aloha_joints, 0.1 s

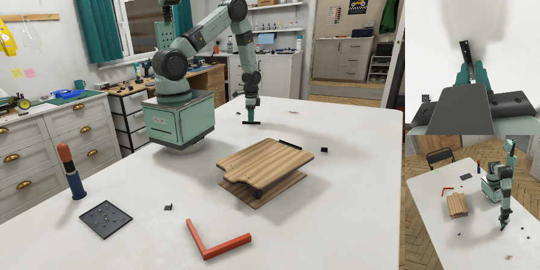R joints -67 55 1 112 -3 14 50, 160 369 30, 0 0 -100, 36 -93 0, 16. Camera 717 -763 517, -57 71 -41, 80 59 -8
[-1.173, 0.957, 0.017, 1.954, -0.056, 0.236, 0.866, 0.17]

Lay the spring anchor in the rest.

[-1.173, 0.959, 0.017, 1.953, -0.057, 0.235, 0.866, 0.18]
